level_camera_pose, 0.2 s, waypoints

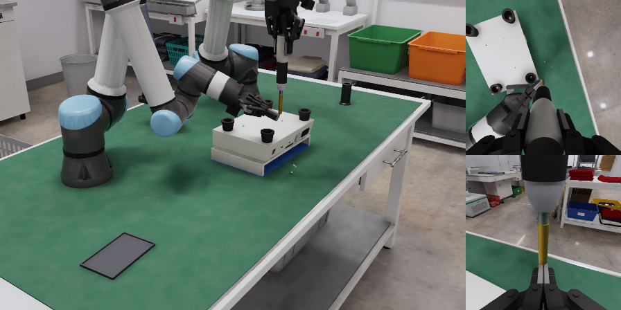R 111 506 1348, 88 41 -23, -25 0 -97, 0. L 135 308 1341, 1 100 0, 58 -1 -81, 34. Camera 704, 0 43 90, 100 -1 0
R528626587588541477475500403000 L534577585501600500558499419034

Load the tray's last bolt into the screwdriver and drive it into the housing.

L534577585501600500555499417025
